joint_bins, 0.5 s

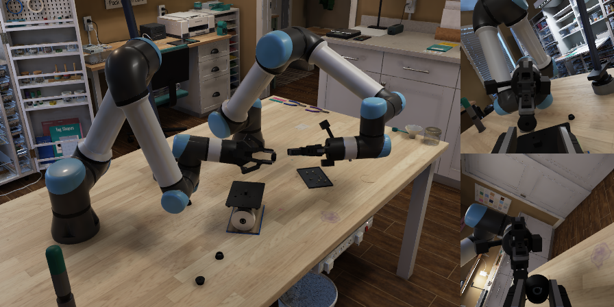R joints 34 31 130 242 80 63, 456 65 218, 70 70 -16, 19 -40 -90, 23. L joints -3 37 79 29 48 -23, 510 145 222, -71 -71 -4, -63 65 -42, 40. Camera 1244 -912 855, -62 64 -45, 72 69 -2

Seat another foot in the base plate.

115 72 143 16 121 109 2 135 58 204 222 135 189 119
